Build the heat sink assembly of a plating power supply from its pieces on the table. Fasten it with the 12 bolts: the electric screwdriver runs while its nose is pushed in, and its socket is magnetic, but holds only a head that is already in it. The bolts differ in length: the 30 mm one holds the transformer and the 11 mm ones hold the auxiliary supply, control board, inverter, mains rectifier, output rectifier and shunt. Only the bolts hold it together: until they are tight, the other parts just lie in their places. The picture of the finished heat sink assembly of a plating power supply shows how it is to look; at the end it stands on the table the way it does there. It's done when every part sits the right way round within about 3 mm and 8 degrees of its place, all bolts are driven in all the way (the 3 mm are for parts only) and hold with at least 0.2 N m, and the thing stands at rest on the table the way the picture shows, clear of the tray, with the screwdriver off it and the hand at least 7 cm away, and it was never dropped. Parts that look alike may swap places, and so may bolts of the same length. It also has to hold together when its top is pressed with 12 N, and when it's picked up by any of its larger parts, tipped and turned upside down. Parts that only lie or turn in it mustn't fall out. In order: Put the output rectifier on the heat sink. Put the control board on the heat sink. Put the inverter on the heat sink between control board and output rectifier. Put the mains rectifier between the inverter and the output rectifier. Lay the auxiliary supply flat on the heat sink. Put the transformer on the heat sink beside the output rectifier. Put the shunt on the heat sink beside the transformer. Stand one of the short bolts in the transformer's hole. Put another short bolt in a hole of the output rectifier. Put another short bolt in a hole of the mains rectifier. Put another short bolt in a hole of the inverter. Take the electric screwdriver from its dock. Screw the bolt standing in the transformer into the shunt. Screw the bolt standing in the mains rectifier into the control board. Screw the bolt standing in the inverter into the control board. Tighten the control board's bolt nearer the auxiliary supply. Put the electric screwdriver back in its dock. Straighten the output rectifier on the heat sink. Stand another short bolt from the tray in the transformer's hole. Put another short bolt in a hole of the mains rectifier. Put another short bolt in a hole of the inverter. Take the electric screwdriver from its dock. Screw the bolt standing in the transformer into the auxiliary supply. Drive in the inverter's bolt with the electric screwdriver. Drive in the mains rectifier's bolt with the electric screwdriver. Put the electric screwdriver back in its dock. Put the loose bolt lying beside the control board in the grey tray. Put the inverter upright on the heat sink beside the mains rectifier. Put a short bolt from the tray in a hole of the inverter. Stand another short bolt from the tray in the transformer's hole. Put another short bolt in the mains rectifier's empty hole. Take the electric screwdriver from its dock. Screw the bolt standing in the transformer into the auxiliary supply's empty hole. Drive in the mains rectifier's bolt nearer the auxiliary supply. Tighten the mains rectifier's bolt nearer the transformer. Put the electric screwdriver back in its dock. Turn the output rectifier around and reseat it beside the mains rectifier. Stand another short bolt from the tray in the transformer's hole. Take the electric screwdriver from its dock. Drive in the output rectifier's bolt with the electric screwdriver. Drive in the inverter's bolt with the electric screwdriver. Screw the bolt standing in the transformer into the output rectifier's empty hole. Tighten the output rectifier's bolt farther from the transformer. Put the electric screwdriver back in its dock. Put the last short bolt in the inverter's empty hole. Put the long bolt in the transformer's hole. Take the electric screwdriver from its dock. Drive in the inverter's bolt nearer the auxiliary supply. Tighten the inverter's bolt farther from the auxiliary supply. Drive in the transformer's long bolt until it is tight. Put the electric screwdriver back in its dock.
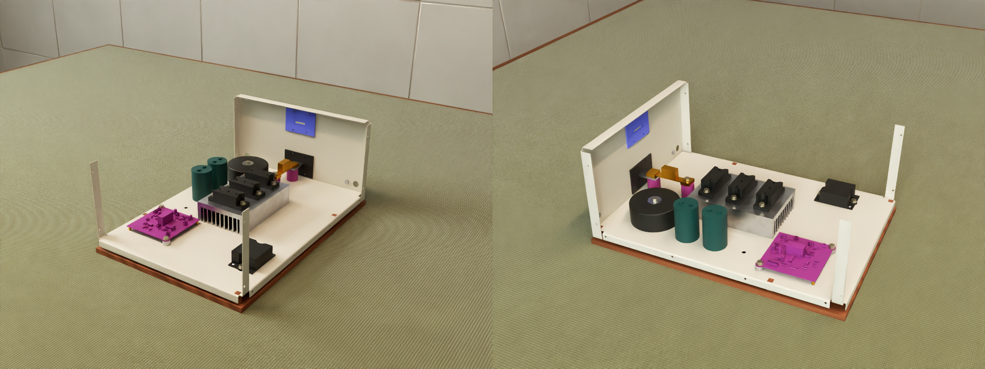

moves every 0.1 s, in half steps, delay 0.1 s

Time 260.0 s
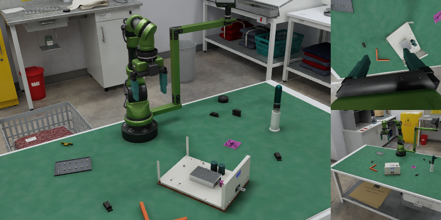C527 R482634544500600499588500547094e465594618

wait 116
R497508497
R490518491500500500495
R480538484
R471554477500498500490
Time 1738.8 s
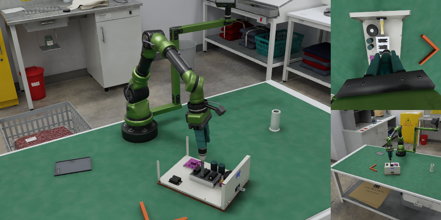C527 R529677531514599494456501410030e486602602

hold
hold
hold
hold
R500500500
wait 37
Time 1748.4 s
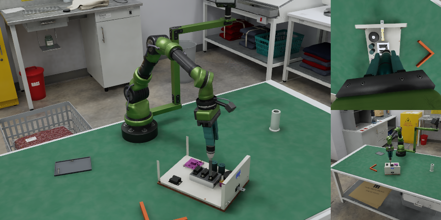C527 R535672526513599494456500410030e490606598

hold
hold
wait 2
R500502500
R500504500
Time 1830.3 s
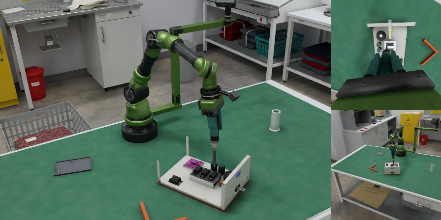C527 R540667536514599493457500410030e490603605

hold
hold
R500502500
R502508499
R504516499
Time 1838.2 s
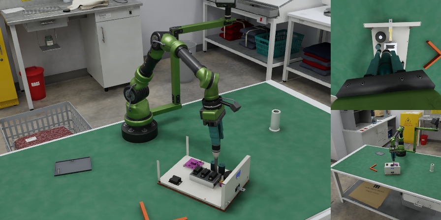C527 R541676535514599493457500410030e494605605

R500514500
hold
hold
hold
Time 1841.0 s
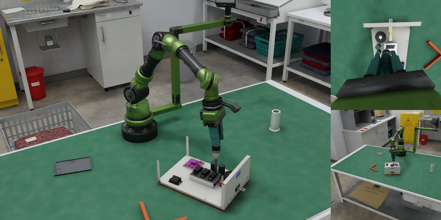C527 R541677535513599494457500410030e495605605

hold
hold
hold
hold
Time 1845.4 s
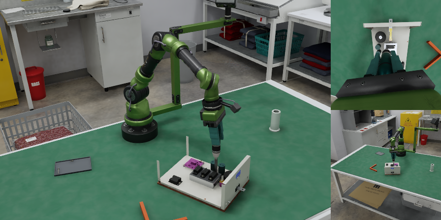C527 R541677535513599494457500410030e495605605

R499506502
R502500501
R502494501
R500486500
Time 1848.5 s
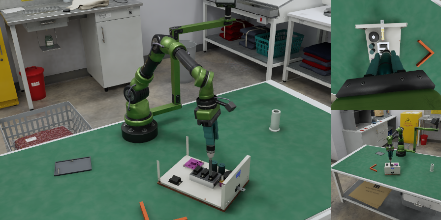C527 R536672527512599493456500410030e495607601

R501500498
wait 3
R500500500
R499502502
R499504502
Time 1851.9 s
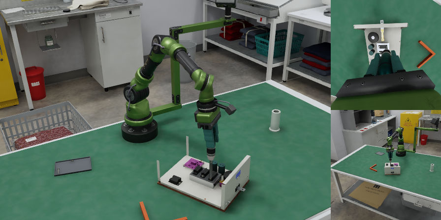C527 R536674527513599493456500410030e495607600

hold
R498506499
R498504499
hold
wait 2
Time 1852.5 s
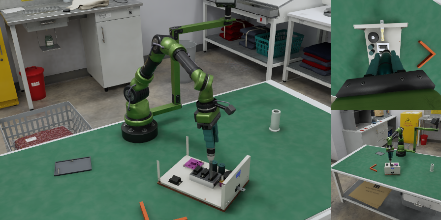C527 R535674527513599493456500410030e495607600

hold
hold
hold
hold
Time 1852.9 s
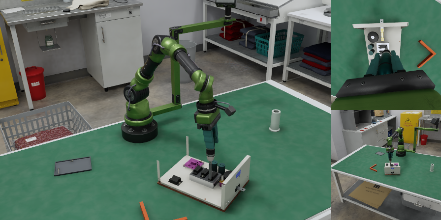C527 R535675527512599493456500410030e495607600

R500502500
R502504501
R502506501
R502508501
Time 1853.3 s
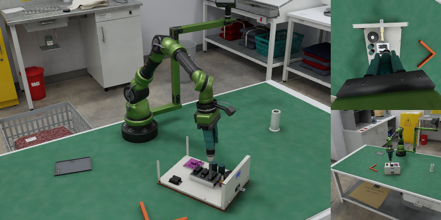C527 R535675527512599493456500410030e495607600

hold
hold
hold
hold
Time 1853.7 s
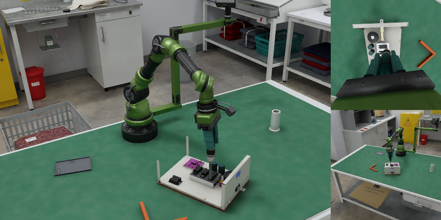C527 R535675527512599493456499410030e495607600

R500504500
R500502500
hold
hold
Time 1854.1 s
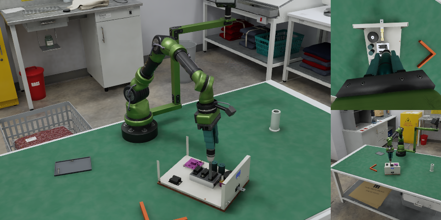C527 R535675527512599493456500410030e495607600

hold
hold
hold
R500506500
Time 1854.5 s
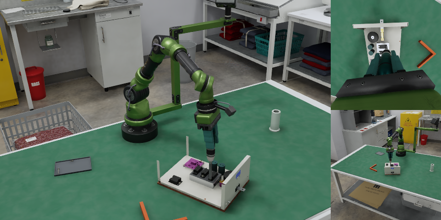C527 R535675527512599493456500410030e495607600

R500508500
R500510500
R500510500
hold
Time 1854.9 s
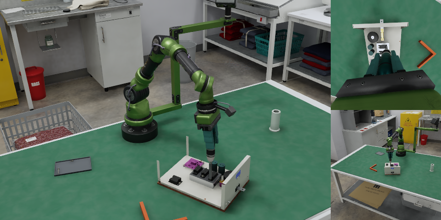C527 R535676527512599493456500410030e495607600

hold
R500508500
hold
R500504500
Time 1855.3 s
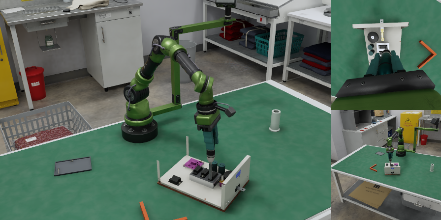C527 R535676527513599494456500410030e495607600

R500502500
hold
R500502500
hold
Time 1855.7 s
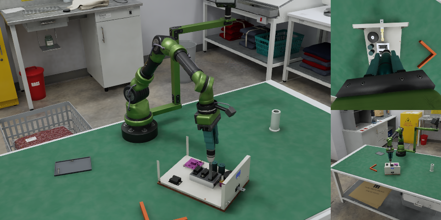C527 R536676527513599494456500410030e495607600

hold
hold
R500504500
R500510500
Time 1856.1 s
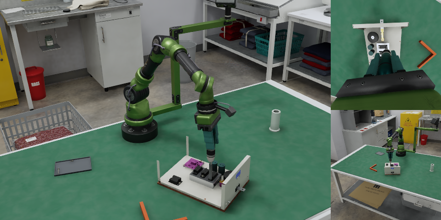C527 R536676527512599494456500410030e495607600

R500514500
R500514500
R500514500
hold
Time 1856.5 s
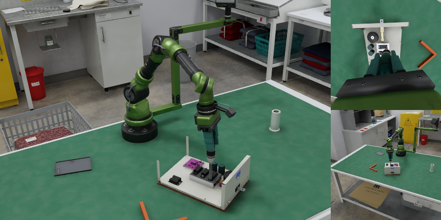C527 R536677527512599494456500410030e495608600

R500512500
hold
R500514500
hold
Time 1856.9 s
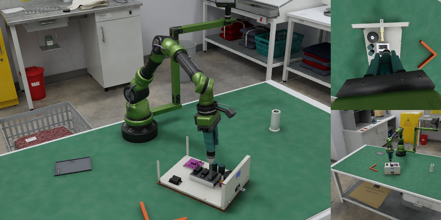C527 R536677527512599494456500410030e495608600

hold
R500512500
hold
hold
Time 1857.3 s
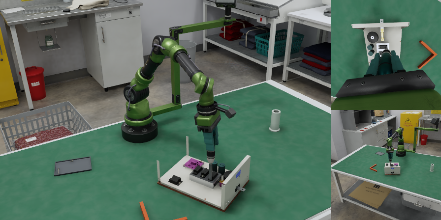C527 R536677527512599494457500410030e495608600

hold
hold
hold
hold
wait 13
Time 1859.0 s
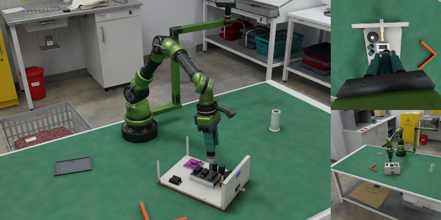C527 R536677527512599494456500410030e495608600

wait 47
R500510500
R500508500
R500502500
R500496500
R500490500
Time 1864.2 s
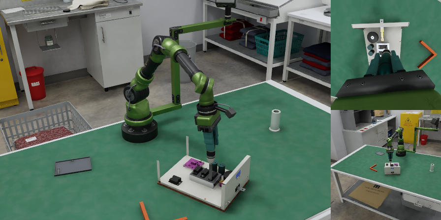C527 R536677527512599494456500410030e495608600

R500482500
R507476506
R513476519499498498500
R529484542499494496500
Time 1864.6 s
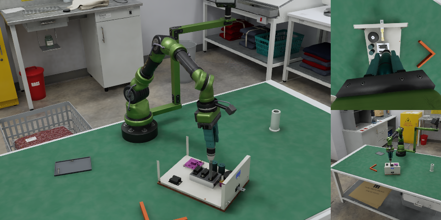C527 R536674527512599493456499410030e495607601

R542486561499490496500
R555488573501488496500
R561488581501486496500
R563490588499486496500
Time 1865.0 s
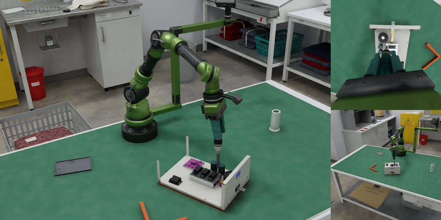C527 R544671539516599494462500408030e494604607

R565492590499488496500
R561490587500488494500
R562488585500486494500
R564486586499486496500
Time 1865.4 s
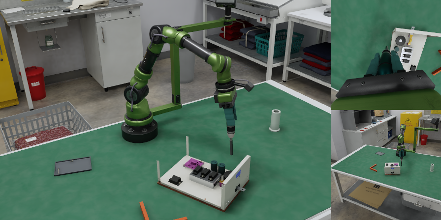C527 R558669558520598495471501404030e493601616

R562488585499486496500
R559488582500486494500
R560488585500486494500
R563488588499488496500
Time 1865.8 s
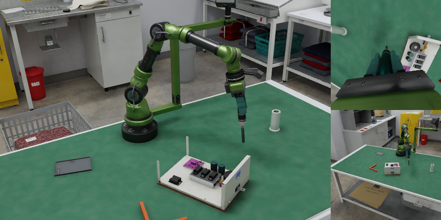C527 R571667576524597496481501402030e493600621

R563490588499488496500
R563492584500486494500
R563492584500486494500e519510506
R562492585498486493500
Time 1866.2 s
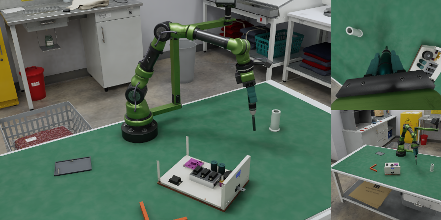C527 R585665594528596498491501400030e497601625

R565488584498486493500e529516502
R568488587499486496500e536522498
R565488582499488496500
R559490580500488494500e540528506
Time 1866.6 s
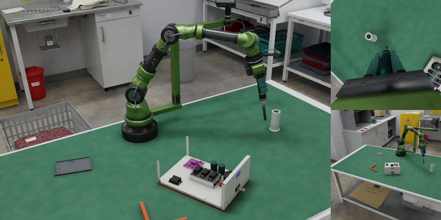C527 R599663613531595500501500400030e504605626

R555490575500488494500
R546492556501490496500
R528496540501492496500e525520499
R513498519
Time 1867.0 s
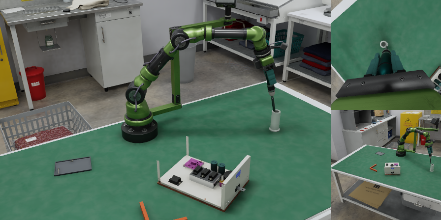C527 R610661628534594503509500400030e513611628

R505496506
hold
R500498500
hold
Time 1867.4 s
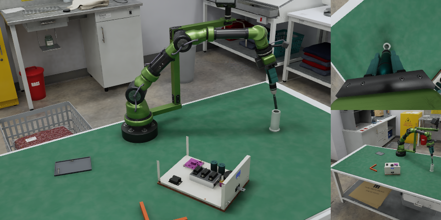C527 R612661631535594504511500401030e514613627

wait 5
R504504501499500502500
R506514502499500504500
R511530505498500508500
R522542504498500512500
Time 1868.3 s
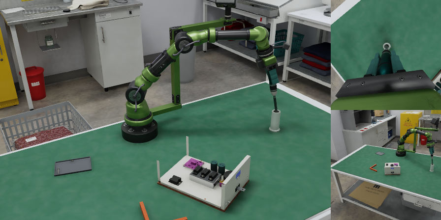C527 R613663631533594503511499401030e515614628

R527554506497500516500
R527560502499500516500
R518556501498500512500
R513546500499500510500
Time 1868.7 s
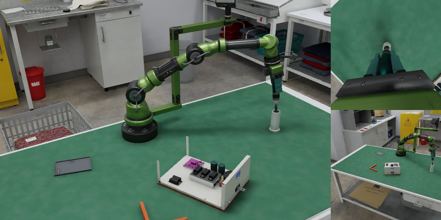C527 R618676631522598502511499401030e527627630

R508532500500500508500
R507522496500500506500
R504510499
hold
